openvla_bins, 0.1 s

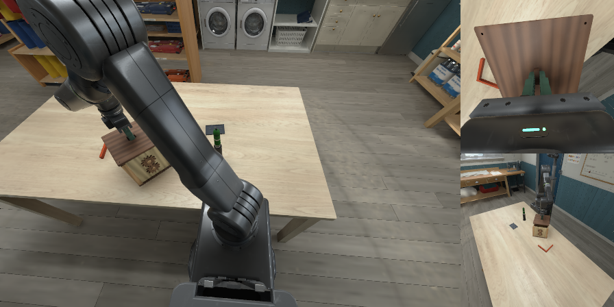R -408 -72 692, 1 60 80, 67 59 -45, 9. Base. Camera 742, 0 -59 -81

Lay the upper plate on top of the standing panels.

125 128 133 128 128 128 1 128 128 128
